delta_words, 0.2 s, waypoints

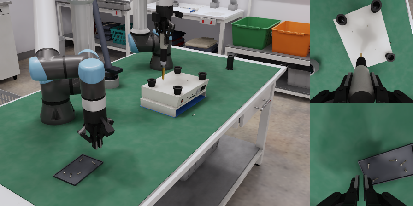R -193 612 985, -3 99 13, -77 6 -63, 8. L 44 385 1496, 0 100 0, 55 0 -84, 34. Camera 704, 0 43 90, 100 -1 0

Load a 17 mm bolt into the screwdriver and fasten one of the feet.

R left 9 down 5 near 13 tipnear 1 cw 3 tipleft 3 open 1 L up 1 tipaway 0 close 10
